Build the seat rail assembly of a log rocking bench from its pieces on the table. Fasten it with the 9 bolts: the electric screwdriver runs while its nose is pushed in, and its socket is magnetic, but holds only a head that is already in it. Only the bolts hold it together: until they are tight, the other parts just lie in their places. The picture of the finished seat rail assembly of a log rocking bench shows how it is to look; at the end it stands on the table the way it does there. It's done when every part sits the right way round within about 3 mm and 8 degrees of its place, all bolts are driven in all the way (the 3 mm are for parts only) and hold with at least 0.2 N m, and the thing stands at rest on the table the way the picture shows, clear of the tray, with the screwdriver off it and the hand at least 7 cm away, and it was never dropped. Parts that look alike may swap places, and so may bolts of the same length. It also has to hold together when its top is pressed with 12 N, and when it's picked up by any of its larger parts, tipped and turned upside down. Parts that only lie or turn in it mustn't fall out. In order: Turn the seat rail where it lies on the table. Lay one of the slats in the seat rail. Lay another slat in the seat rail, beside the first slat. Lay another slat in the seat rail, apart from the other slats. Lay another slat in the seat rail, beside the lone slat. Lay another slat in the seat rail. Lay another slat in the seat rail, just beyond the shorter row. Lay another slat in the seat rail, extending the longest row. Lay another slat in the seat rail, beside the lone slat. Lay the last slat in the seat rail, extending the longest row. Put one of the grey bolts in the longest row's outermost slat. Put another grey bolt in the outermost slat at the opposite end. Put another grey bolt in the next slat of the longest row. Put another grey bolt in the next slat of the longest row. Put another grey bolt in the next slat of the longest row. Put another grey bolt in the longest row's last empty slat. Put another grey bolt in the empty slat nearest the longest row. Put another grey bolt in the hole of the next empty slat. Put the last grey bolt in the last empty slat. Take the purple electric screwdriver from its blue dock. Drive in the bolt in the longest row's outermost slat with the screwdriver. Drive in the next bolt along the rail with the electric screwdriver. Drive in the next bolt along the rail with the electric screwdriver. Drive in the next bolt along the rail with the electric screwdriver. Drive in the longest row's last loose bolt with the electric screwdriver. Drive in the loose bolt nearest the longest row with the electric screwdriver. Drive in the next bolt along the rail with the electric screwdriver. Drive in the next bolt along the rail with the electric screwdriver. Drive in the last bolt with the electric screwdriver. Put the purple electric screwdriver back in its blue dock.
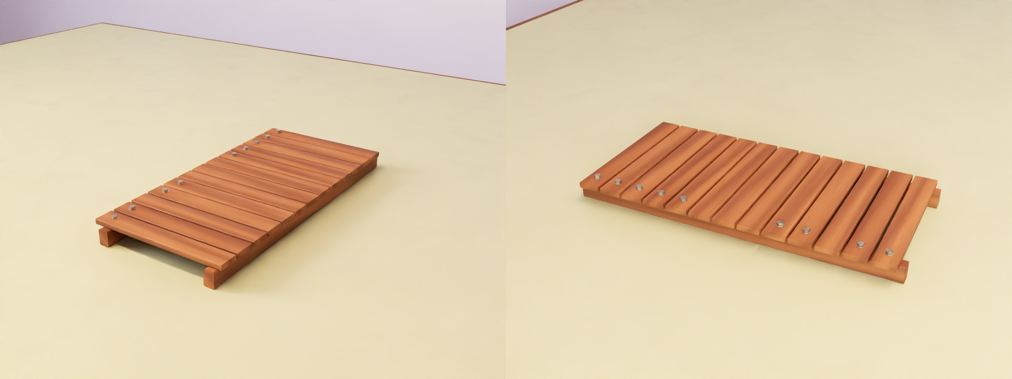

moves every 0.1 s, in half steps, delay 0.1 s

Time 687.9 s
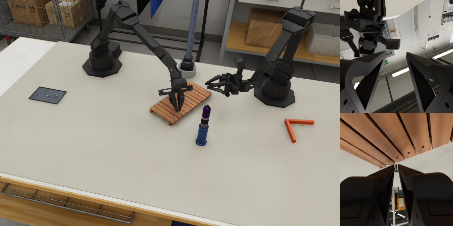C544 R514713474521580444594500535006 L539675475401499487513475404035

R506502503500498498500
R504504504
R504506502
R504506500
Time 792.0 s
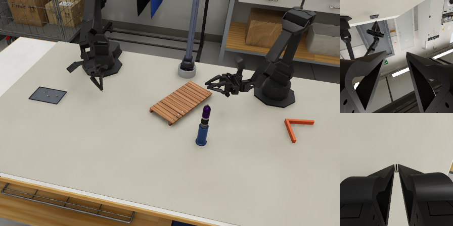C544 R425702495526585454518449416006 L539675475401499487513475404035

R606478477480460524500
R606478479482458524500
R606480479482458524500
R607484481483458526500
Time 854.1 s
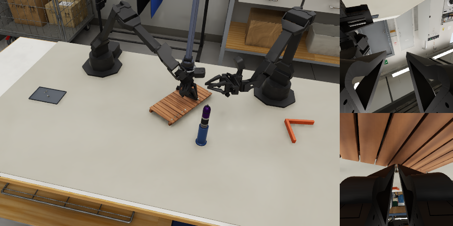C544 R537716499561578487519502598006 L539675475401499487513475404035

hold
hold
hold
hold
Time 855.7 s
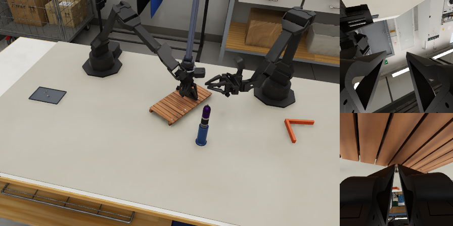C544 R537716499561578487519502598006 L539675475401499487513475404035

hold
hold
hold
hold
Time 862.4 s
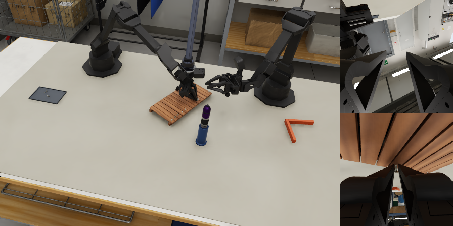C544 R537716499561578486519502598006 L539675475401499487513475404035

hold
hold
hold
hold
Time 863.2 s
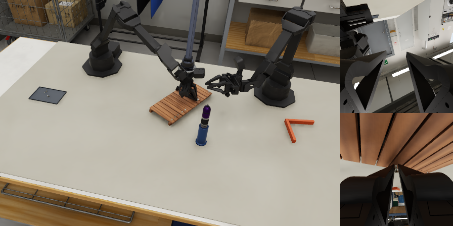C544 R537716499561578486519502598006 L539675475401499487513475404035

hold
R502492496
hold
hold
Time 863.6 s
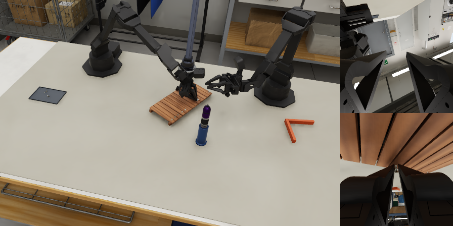C544 R537716499561578486519502598006 L539675475401499487513475404035

hold
hold
hold
hold
hold
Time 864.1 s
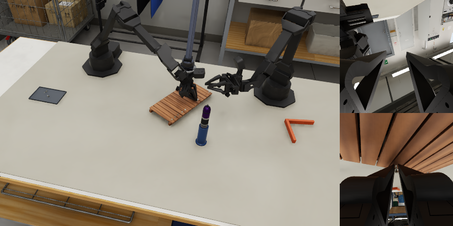C544 R537716499561578486519502598006 L539675475401499487513475404035

hold
hold
hold
hold
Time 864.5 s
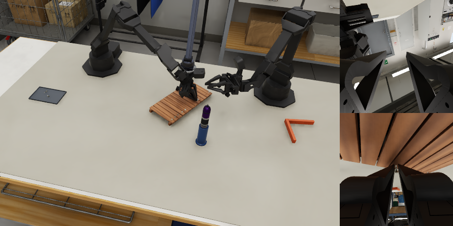C544 R537716499561578486519502598006 L539675475401499487513475404035

hold
hold
hold
hold
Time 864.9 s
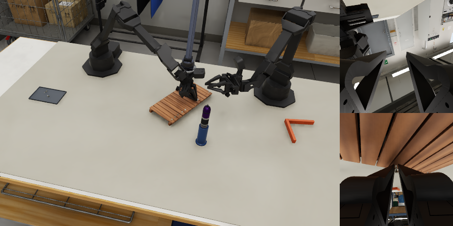C544 R537716499561578486519502598006 L539675475401499487513475404035

hold
hold
hold
hold
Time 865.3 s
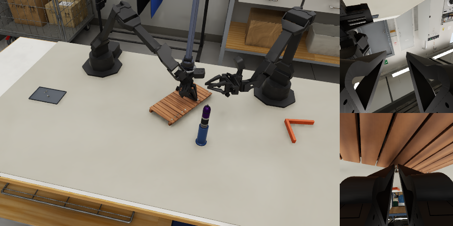C544 R537716499561578486519502598006 L539675475401499487513475404035

hold
hold
R502492496
hold
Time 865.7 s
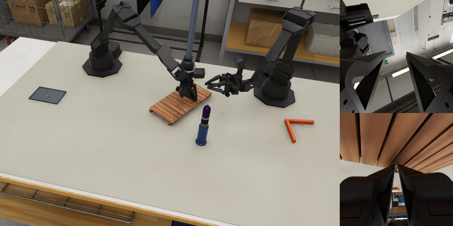C544 R537716499561578486519502598006 L539675475401499487513475404035

R502494496
hold
R502494498
hold
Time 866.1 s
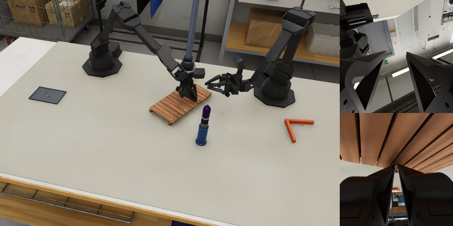C544 R537717499561578486519502598006 L539675475401499487513475404035

hold
R502492498
hold
hold
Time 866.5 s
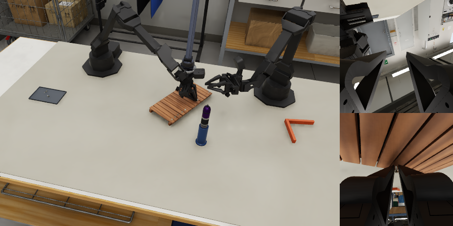C544 R537717499561578486519502598006 L539675475401499487513475404035

hold
hold
hold
hold
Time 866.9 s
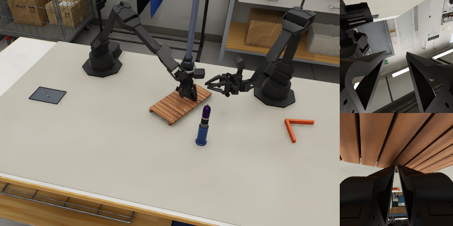C544 R537717499561578486519503598006 L539675475401499487513475404035

hold
hold
hold
hold
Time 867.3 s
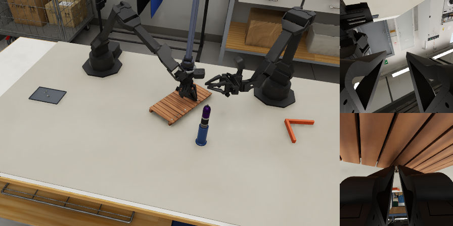C544 R537717499561578486519502598006 L539675475401499487513475404035

hold
hold
hold
hold
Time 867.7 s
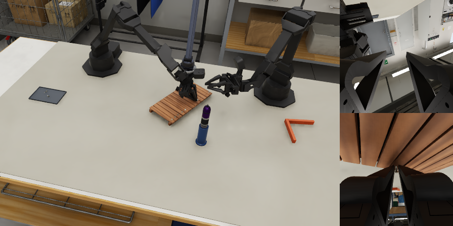C544 R537717499561578486519502598006 L539675475401499487513475404035

hold
hold
hold
hold
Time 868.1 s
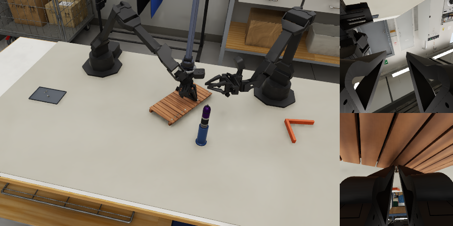C544 R537717499561578486519502598006 L539675475401499487513475404035

hold
hold
hold
hold
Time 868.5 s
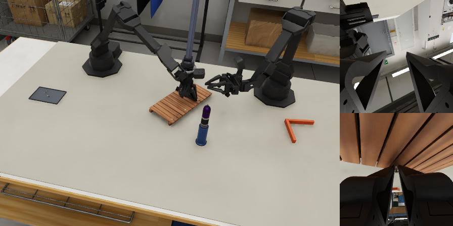C544 R537717499561578486519502598006 L539675475401499487513475404035

hold
hold
hold
hold
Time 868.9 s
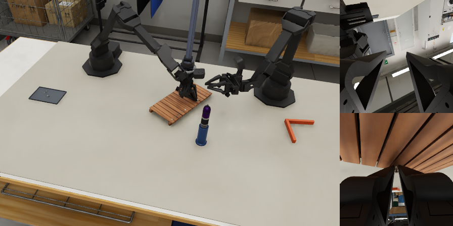C544 R537717499561578486519502598006 L539675475401499487513475404035

hold
hold
hold
hold
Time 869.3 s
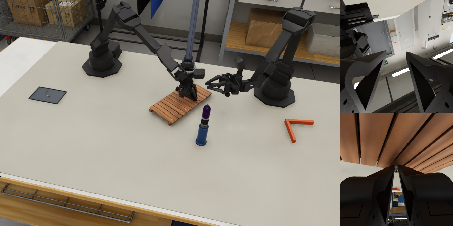C544 R537717499561578486519502598006 L539675475401499487513475404035

hold
hold
hold
hold
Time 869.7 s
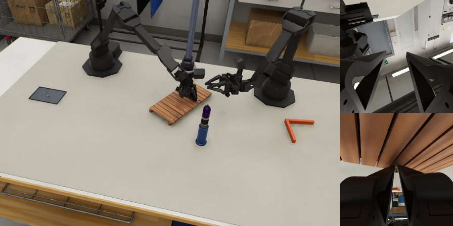C544 R537717499561578486519502598006 L539675475401499487513475404035

hold
hold
hold
hold
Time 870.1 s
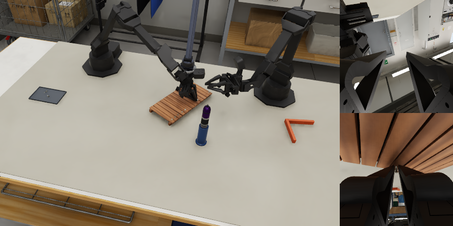C544 R537717499561578486519502598006 L539675475401499487513475404035

hold
hold
hold
R502492498
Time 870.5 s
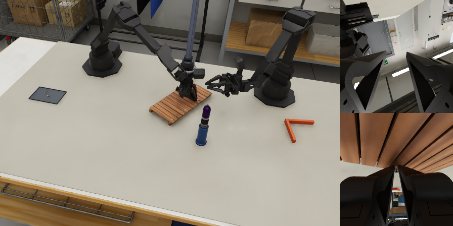C544 R537717499561578486519502598006 L539675475401499487513475404035

hold
hold
hold
hold
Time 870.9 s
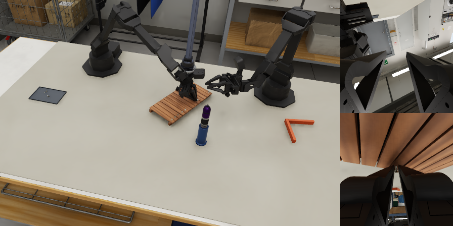C544 R537717499561578486519502598006 L539675475401499487513475404035

hold
hold
hold
hold
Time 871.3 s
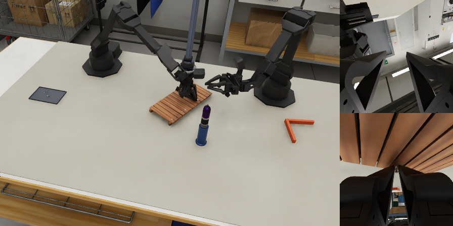C544 R537717499561578486519502598006 L539675475401499487513475404035

hold
hold
hold
hold
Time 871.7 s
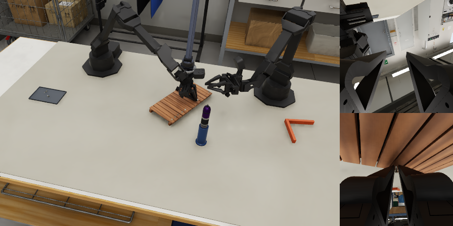C544 R537717499561578486519502598006 L539675475401499487513475404035

hold
hold
hold
hold
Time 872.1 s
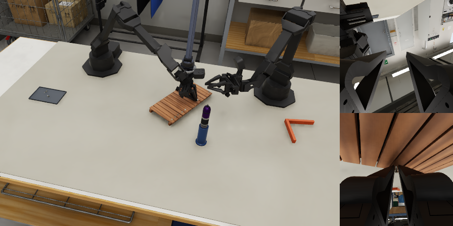C544 R537717499561578486519502598006 L539675475401499487513475404035

hold
hold
hold
hold
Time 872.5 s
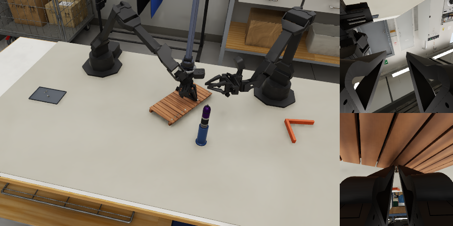C544 R537717499561578486519502598006 L539675475401499487513475404035

hold
hold
hold
hold
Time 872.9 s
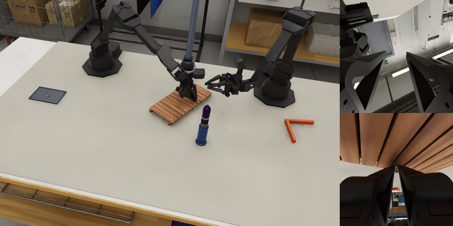C544 R537717499561578486519502598006 L539675475401499487513475404035

hold
hold
hold
hold
